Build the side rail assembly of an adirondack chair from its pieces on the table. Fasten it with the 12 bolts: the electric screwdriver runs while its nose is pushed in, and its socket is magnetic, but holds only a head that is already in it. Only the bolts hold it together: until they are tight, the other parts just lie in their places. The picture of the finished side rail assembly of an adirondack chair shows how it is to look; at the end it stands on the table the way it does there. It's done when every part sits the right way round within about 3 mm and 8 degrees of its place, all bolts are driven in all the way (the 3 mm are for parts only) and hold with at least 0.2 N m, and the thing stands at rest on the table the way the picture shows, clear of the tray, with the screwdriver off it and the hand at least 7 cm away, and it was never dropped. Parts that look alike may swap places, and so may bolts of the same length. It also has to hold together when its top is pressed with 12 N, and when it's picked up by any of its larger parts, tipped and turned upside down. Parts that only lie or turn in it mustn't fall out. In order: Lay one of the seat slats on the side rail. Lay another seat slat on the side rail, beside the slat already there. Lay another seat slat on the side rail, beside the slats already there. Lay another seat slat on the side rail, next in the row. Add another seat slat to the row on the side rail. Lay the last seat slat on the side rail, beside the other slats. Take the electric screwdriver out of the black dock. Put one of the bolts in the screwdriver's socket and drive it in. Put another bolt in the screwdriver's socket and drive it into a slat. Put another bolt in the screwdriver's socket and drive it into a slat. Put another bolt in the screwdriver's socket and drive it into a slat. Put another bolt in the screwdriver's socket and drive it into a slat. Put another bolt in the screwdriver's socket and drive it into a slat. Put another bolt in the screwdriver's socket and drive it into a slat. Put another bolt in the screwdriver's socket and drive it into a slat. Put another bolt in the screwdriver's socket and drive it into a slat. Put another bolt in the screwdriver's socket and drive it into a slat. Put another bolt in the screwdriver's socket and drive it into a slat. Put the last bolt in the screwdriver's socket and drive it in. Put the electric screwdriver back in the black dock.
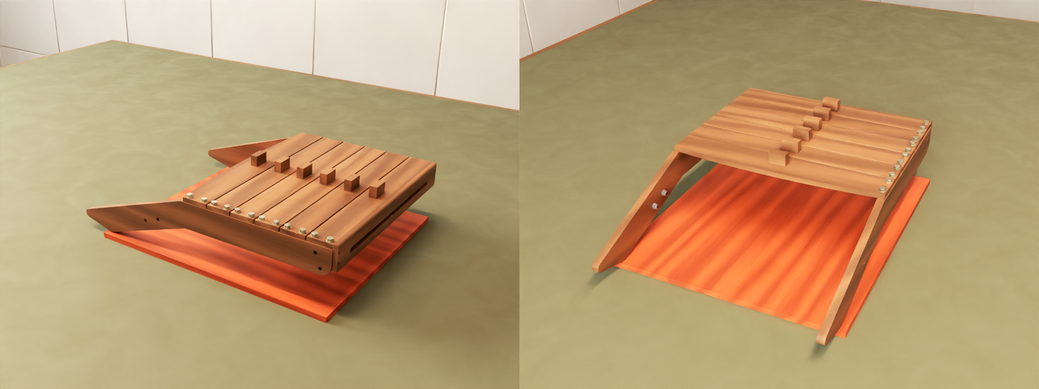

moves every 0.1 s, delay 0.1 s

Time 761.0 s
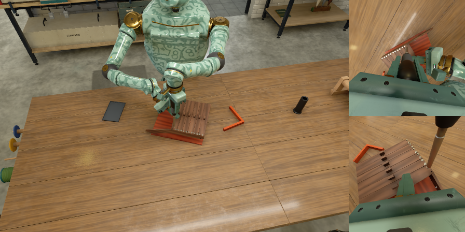C550 R503745449564565459447498415000e408720512 L499712436500600500443500582034e547680483

hold
R500500501
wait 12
R500500501 L498499500
R500502501 L495501499
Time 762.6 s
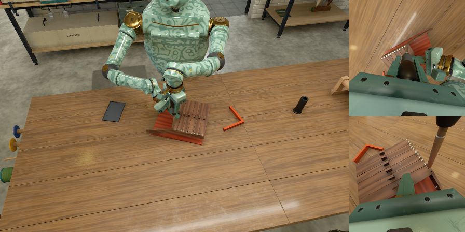C550 R503745449564565459447497415000e408720512 L499712436500600500443500582034e547680483

R500503501 L493502499
R500502501 L495502499
R500501502 L498502500
R500501502 L499501500
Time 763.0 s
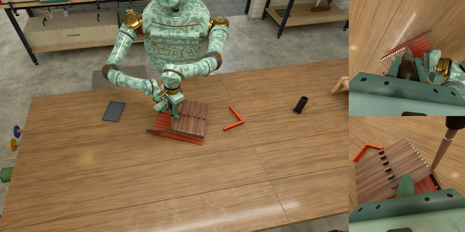C550 R503747449564565459447497415000e408720513 L497713435500600500443500582034e543680484

R500501501 L500500500
L500499500
L501499500
hold
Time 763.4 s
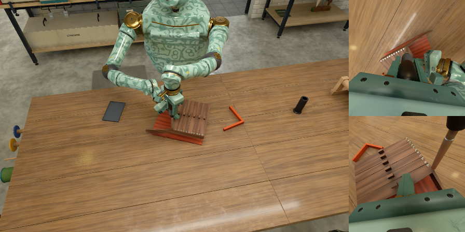C550 R503747449564565459447497415000e408721513 L497714435500600501443500582034e543680484

L501499502
L500499503
hold
L499498501
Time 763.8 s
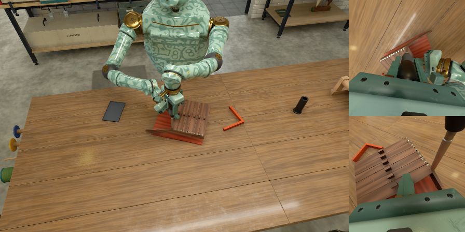C550 R503747449564565459447497415000e408721513 L497714436500600500443500582034e544681484

L498498501
L499499500
L500499499
L501498499
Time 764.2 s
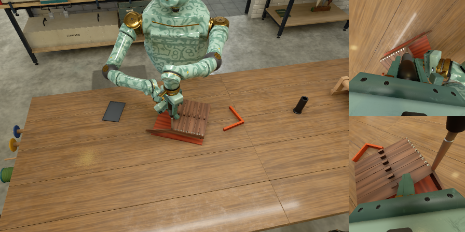C550 R503747449564565459447497415000e408721513 L497714435500600500443500582034e543681484

L501498500
L501499501
L501500502
hold
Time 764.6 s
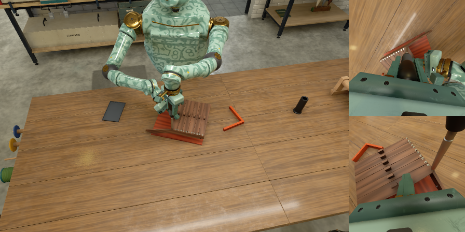C550 R503747449564565459447497415000e408721513 L497714435500600500443500582034e543681484

hold
hold
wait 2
L500500501
L499502501
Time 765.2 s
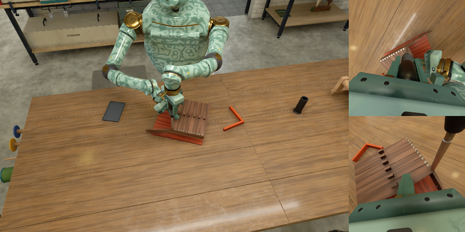C550 R503747449564565459447497415000e408721513 L497715435500600500443500582034e544681484

L499502501
L500501501
L500500501
hold
